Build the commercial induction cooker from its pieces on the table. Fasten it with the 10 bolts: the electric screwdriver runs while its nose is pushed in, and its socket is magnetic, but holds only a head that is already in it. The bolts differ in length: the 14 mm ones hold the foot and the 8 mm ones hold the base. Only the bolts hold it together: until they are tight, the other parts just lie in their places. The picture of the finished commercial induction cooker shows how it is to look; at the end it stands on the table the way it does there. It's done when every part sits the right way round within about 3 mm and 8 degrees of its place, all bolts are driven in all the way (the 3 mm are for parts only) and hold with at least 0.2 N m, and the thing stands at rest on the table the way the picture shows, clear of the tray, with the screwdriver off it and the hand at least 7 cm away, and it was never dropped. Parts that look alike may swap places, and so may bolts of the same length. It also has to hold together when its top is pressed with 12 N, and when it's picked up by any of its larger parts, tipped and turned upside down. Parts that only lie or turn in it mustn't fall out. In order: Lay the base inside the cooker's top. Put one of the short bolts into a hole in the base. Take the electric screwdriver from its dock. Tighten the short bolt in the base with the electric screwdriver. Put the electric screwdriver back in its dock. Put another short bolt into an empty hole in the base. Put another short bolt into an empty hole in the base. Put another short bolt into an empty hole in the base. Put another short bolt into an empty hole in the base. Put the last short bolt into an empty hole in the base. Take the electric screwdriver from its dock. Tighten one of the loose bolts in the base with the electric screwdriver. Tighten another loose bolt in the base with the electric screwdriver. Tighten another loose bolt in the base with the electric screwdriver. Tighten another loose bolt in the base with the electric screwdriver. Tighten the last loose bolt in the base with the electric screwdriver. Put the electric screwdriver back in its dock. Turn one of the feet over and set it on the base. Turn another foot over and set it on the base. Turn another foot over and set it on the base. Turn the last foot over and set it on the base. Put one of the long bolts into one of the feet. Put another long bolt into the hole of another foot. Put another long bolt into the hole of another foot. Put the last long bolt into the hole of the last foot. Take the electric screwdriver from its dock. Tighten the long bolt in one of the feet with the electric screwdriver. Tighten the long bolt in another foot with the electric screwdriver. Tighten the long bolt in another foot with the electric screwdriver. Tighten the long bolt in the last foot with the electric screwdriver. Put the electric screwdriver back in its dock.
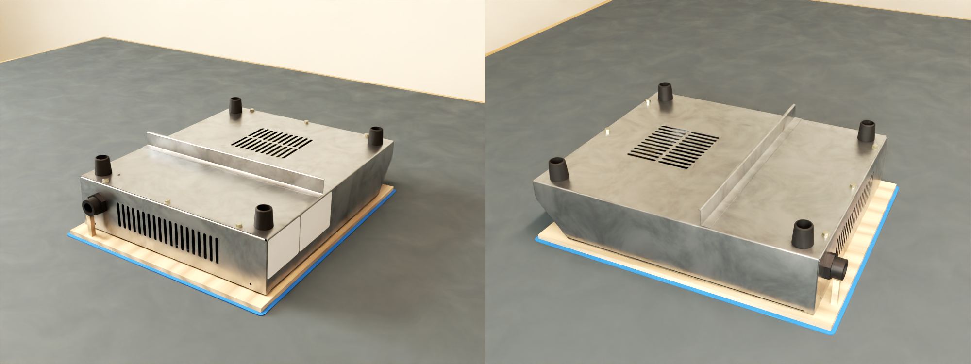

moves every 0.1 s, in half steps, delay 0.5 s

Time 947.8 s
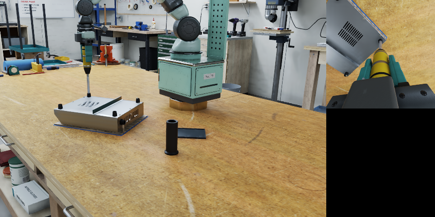C516 R414553618500600499442500581036e474443640

hold
hold
hold
hold
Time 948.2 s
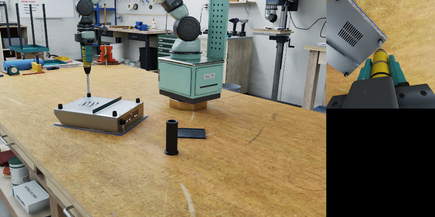C516 R414553618500600499442500581036e474443640

hold
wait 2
R499500498
R500502497
R503502498
